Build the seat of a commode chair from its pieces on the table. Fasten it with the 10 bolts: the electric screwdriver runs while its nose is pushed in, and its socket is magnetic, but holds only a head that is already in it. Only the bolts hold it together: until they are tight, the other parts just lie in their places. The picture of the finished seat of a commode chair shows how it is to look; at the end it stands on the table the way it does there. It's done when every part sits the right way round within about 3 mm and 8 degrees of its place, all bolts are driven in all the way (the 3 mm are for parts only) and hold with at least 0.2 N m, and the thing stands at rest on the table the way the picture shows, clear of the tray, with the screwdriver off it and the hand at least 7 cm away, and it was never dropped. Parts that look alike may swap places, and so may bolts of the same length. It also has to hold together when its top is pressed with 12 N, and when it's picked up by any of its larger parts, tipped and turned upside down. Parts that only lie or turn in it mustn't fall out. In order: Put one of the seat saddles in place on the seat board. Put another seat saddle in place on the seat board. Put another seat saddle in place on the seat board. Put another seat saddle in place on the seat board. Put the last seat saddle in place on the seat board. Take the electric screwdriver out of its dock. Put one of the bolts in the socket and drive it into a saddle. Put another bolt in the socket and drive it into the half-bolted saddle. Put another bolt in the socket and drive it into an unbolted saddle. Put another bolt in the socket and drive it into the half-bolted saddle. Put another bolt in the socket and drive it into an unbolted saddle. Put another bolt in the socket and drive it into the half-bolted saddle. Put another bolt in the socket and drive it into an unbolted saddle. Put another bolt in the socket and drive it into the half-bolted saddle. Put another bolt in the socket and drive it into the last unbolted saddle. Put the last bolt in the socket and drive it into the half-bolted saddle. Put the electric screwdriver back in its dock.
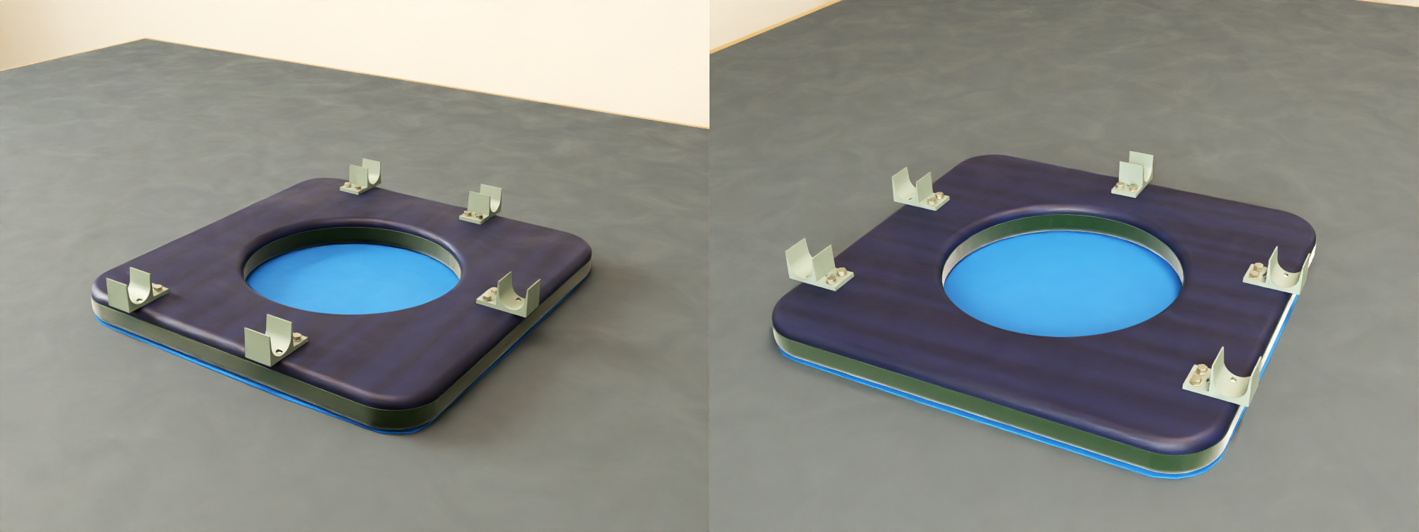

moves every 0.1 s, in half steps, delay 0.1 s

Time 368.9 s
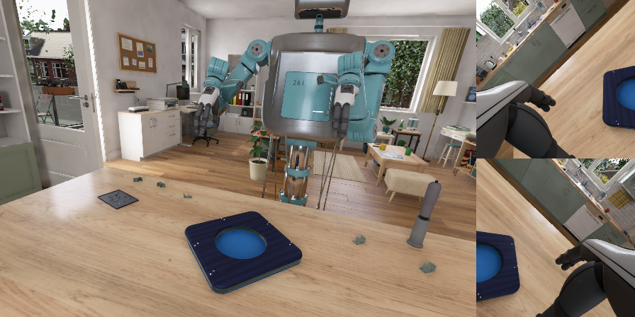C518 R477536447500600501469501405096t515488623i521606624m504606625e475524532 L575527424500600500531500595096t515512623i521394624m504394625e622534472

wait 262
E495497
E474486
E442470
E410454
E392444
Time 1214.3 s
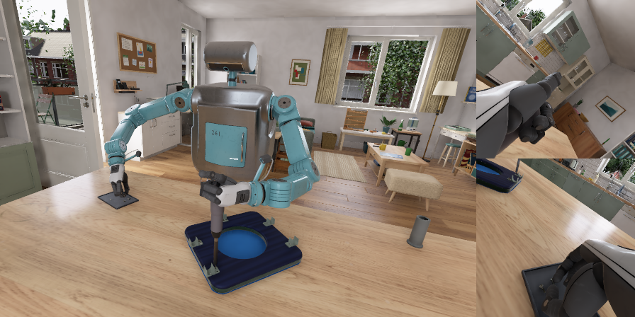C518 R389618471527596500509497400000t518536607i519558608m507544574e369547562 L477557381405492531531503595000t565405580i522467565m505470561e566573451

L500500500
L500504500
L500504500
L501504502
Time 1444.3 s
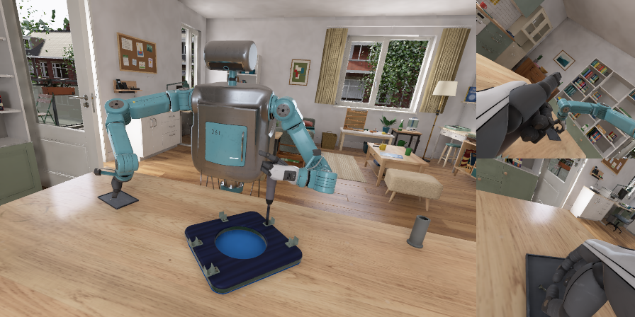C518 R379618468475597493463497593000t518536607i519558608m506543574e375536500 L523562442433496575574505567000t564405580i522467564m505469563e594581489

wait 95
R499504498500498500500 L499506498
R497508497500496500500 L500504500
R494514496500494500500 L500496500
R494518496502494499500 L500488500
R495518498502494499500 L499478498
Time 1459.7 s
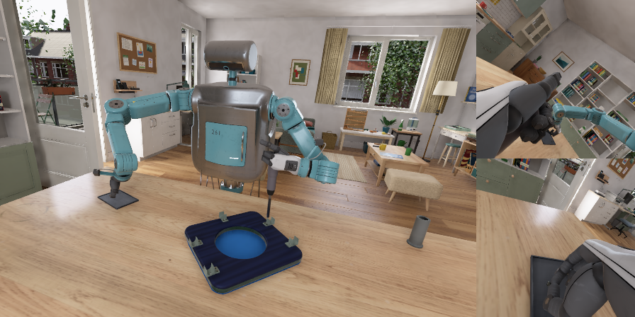C518 R378618468476597492458497591000t518538606i519551608m507543567e375536501 L523552442434494574574504567000t564405580i522467564m505470563e595580487

hold
hold
hold
Rm500499501
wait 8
Ri500499499
hold
hold
hold
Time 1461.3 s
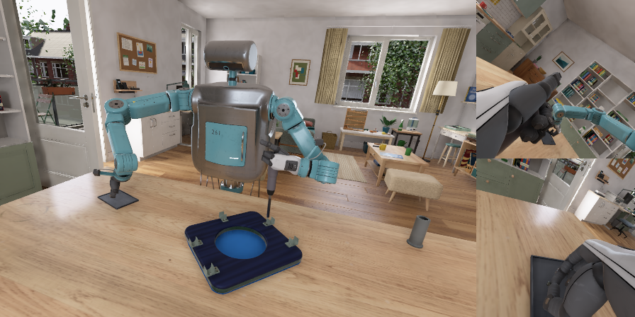C518 R378618468476597492458497591000t518539606i519551608m507543567e375536501 L523552442434494574574504567000t564405580i522467564m505470563e595580487

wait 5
Rt501502499
hold
hold
hold
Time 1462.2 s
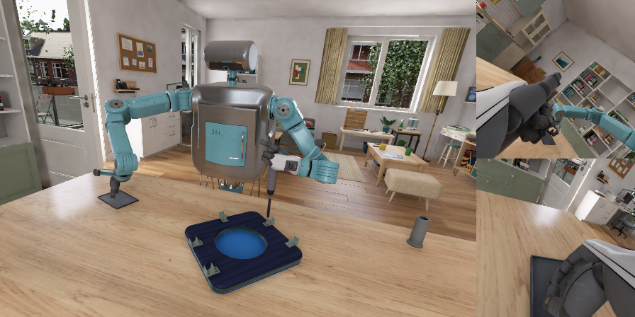C518 R378618468476597492458497591000t518538606i519551608m507543567e375536501 L523552442434494574574504567000t564405580i522467564m505470563e595580487

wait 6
Rt500502499
hold
hold
R500496500 L500494500
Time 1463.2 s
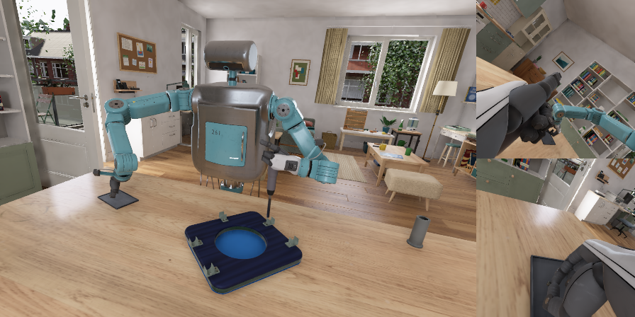C518 R378618468476597492458497591000t518538606i519551608m507543567e375536501 L523552442434494574574504567000t564405580i522467564m505470563e595580487

R500488500 L498484501
R500476500 L496464500
R501466502499504503500 L491444500
R503462507498510505500e493476503 L487428499
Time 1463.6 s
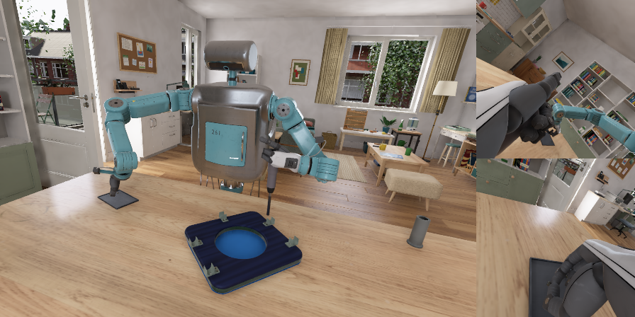C518 R378613468475596492459497591000t518539606i519551608m507543567e374533501 L522546442434494574574504567000t564405580i522467564m505470563e596578484

R504466514497516508500e496470500 L480418500500500500500
R505474517496522511500 L470422500
R508486523497530512500 L454438500
R509494526497534512500 L436458498
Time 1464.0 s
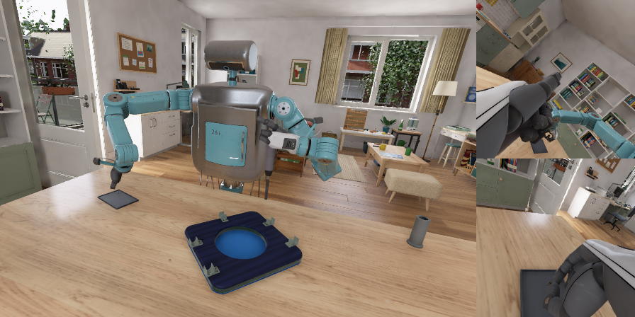C518 R378608471468595493471497596000t518539606i519551608m507543567e373530502 L517532442434494575575504566000t564405580i522467564m505470562e596574475

R511496526498534514500 L417476495500498500500
R511496526498534514500e502502495 L405490493
R511496526500534515500 L402500495
R512496523500534515500e506492489 L401502493
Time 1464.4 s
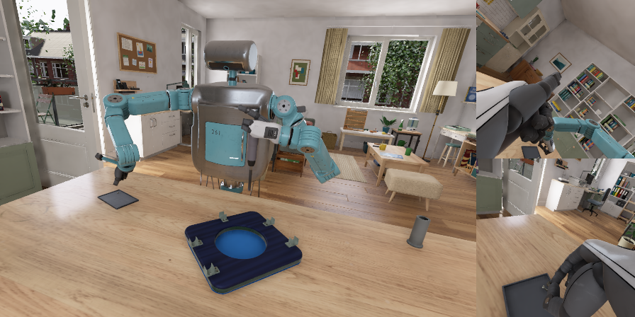C518 R381607477456590502499497600000t518539606i519551608m507543567e373531501 L497527441434493575575504566000t564405580i522467563m505470562e587574465

R510496524502534514500 L397500495
R512494523502534514500 L395500496
R515494524504534514500 L395502496
R520494522504534514500e504502494 L396502493
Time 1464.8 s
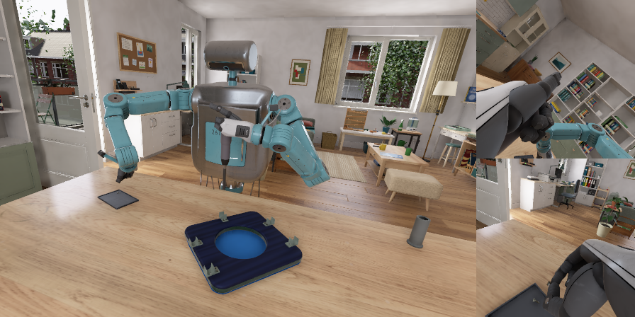C518 R383605483449585515524497597000t518539606i519551608m507543567e374531500 L475527440434493575575504566000t564405580i522467563m505470562e572575456

R528494523504534514500 L398498492
R533494520506534515500 L398496492501498497500
R535494520506534515500 L400494496
R533494520507534512500 L409486496
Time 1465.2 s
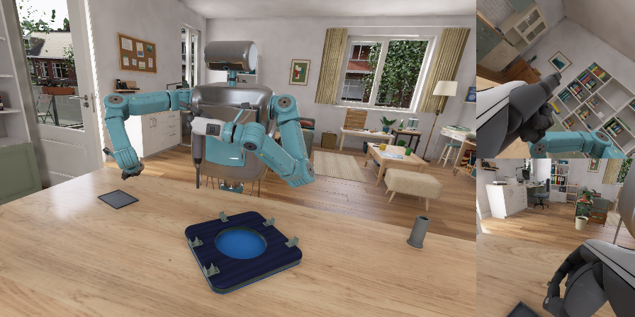C518 R389604487446579530545497589000t518539606i519551608m507543567e375532499 L457527438434493575575503566000t564405580i522467563m505470562e556573450

R533492520507534512500 L422472497
R533492520509534511500 L442450497
R534492522509534511500 L461430500498498501500e464452468
R534492522511534510500 L474420500e484438459
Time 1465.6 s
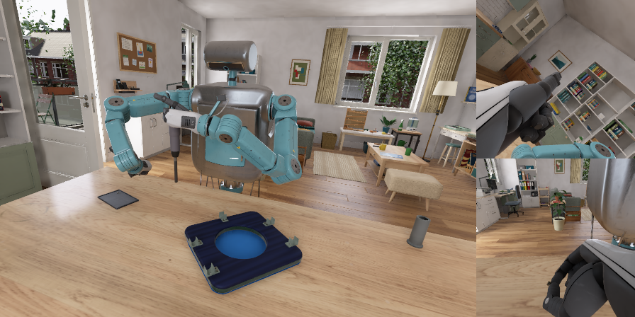C518 R396602492449572547566497575000t518539606i519551608m507543567e375534499 L442519438434492575575503566000t564405580i522467563m505470562e544565444

R535492520511534510500 L483422501500498500500
R537492514511536510500 L488436499e492450471
R539490509512536508500 L491454500
R542490501514534507500 L496474500
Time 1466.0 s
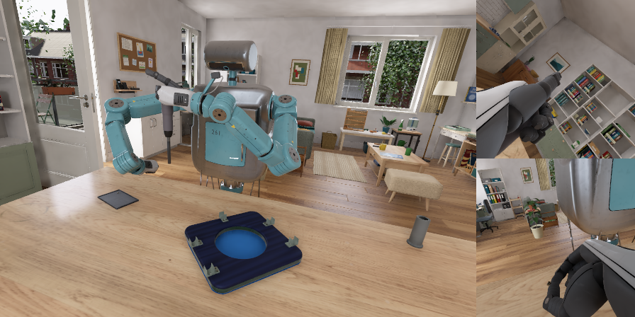C518 R405599496459562567585498553000t518539606i519551608m507543567e375535500 L438503438434492574574504567000t564405580i522467563m505470562e542555438

R548492494514534507500e507504490
R551492491514534507500
R551492491513534505500
R551492491512534503500
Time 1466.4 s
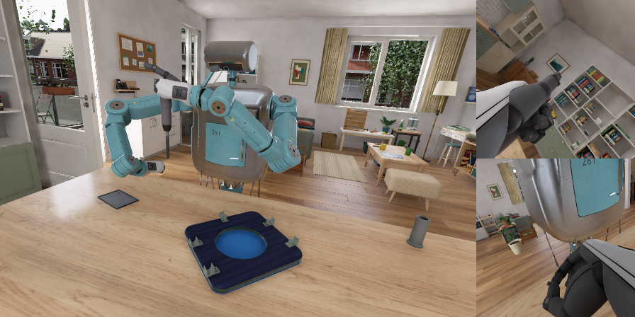C518 R416597495475553581595498531000t518539606i519551608m507543567e377537498 L438502438433492574574504567000t564405580i522467563m505470562e541554437

R549494492514534502500
R546494491514536502500
R548492490516536502500
R547492488516534502500
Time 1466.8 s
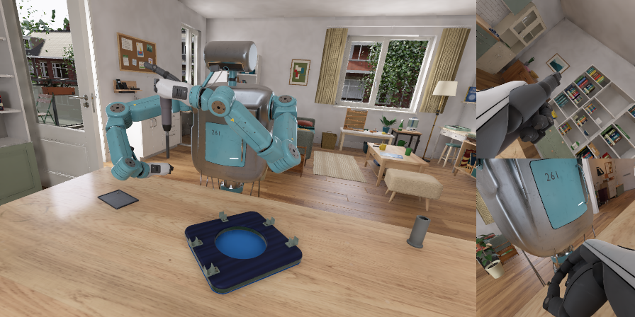C518 R426596494493545589600498509000t518539606i519551608m507543567e377540499 L438502438433492574574504567000t564405580i522467563m505470562e541554437

R546492484515534500500i500499500
R540492476514536498500
R538492466514536498500e501522513
R535492461514534498500e505532515
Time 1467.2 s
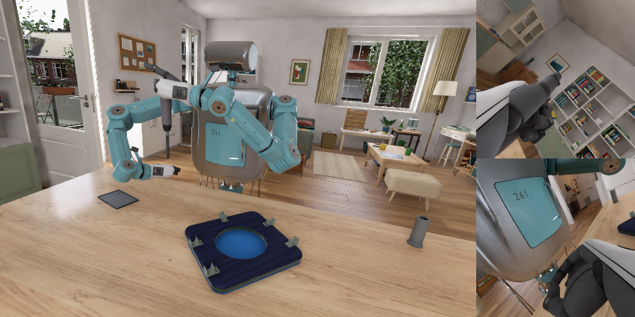C518 R437593488519533593598499480000t518539606i519552608m507543567e377544501 L438502438433492574574504567000t564405580i522467563m505470562e541554438

R533490457514534496500i500498499e505538517
R532492453513534494500e506540519
R532492453515536494500e506540519
R532490453515536494500e507538521
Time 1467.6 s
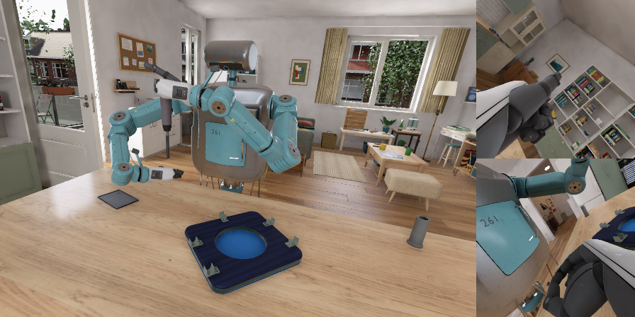C518 R444591480539524589592499460000t518539606i519551608m507543567e378552505 L438502438433492574574504567000t564405580i522467563m505470562e541554438

R531490451514534492500e510540522
R531492451512534493500e511540521
R529490452511536491500e511540526
R526490454510536489500e512538527
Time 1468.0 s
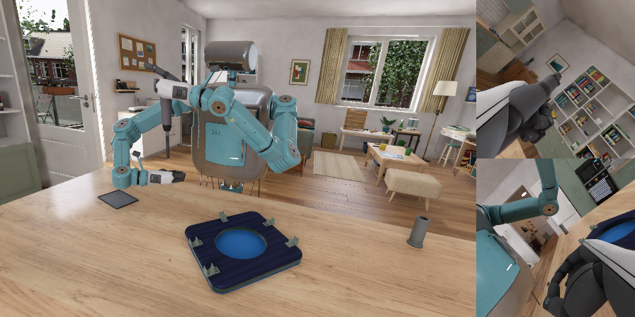C518 R452588467564511576576499435000t518539606i519551608m507543567e381560509 L438502438433492574574504567000t564405580i522467563m505470562e541554438

R518492453510534489500e516540526
R508494448510534489500e519540524
R497496444510536489500e521540523
R490496443510536487500e525538522
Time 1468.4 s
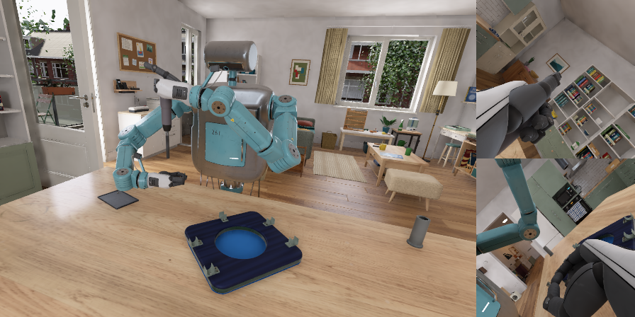C518 R455587457580502561561499420000t518539606i519551608m507543567e385568514 L438502438433492574574504567000t564405580i522467563m505470562e541554438

R488496442510536487500e529538520
R488494442507534486500e531538517
R489494441505534487500e534538513
R489494439505536487500e540538511 L500498500
